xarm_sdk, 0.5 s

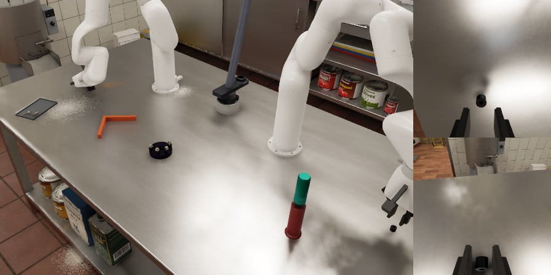R 321 -617 29, -17 -85 -50, -98 19 0, 24. L 179 778 68, 0 0 -100, -18 -98 0, 29. Camera 1080 887 861, -59 -55 -59, -68 73 0
right.set_servo_cartesian([320.8, -617.4, 29.3, 179.8, -60.3, -100.8])
right.set_gripper_position(230)
left.set_servo_cartesian([178.6, 778.0, 67.7, -179.9, -0.2, -10.2])
left.set_gripper_position(278)

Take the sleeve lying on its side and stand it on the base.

right.set_servo_cartesian([320.8, -616.7, 33.2, 179.8, -60.2, -100.8])
right.set_gripper_position(119)
left.set_servo_cartesian([178.6, 778.1, 67.7, -180.0, -0.2, -10.1])
